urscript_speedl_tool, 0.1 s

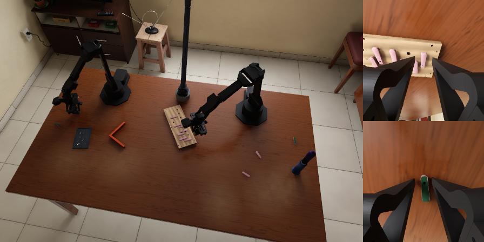R -700 1382 994, 0 100 0, 6 0 -100, 26. L 65 1319 788, -24 96 -11, 38 -1 -93, 26. Camera 1395, -1 83 55, 100 1 0

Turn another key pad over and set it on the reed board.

speedl(in_tool([0.001, -0.001, 0.003, 0.00, 0.00, 0.00]), a=5) # right
rq_move(172) # right
speedl(in_tool([0.000, 0.000, 0.000, 0.00, 0.00, 0.00]), a=5) # left
rq_move(153) # left
